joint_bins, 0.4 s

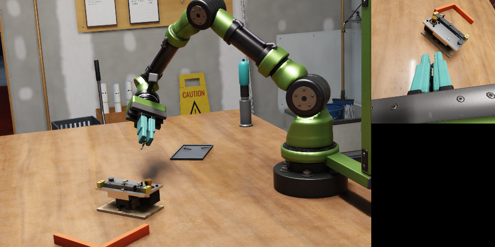R joints 38 45 -17 90 9 124 -42, 350 -180 120, 19 86 -48, 91 3 41, 8. Camera 561 1185 455, -22 -95 -22, -97 24 -7

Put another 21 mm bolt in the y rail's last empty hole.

114 155 150 109 109 179 171 1
